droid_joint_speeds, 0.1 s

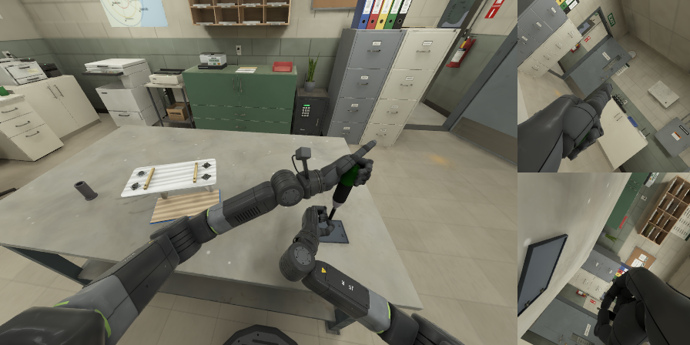R joints 30 22 -63 113 -48 -99 -6, 464 -180 884, 41 -89 -21, 91 42 0, 0, tips 18 40 106, 19 53 107, 7 44 69, -10 41 61, -21 40 56. L joints 56 7 -60 95 62 -18 77, 436 -233 1105, -34 -94 3, -94 33 -11, 0, tips 65 -95 80, 21 -39 73, 5 -38 75, -12 -35 74, -29 -44 76. Torso joints 277. Base. Head 7 38. Camera 105 11 1376, 75 10 -65, 13 -99 -1

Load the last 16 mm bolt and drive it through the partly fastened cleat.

[0.01, 0.00, 0.01, -0.01, 0.02, 0.01, 0.00, 0.99, 0.000, 0.000, 0.000, 0.000, 0.000, 0.000, 0.000, 0.000, 0.000, 0.000, 0.000, 0.000, 0.000, 0.000, 0.000, -0.01, -0.02, 0.04, -0.01, -0.07, -0.01, 0.08, 0.99, 0.000, 0.000, 0.000, 0.000, 0.000, 0.000, 0.000, 0.000, 0.000, 0.000, 0.000, 0.000, 0.000, 0.000, 0.000, 0.000, 0.000, 0.000, 0.00, 0.00, 0.00]
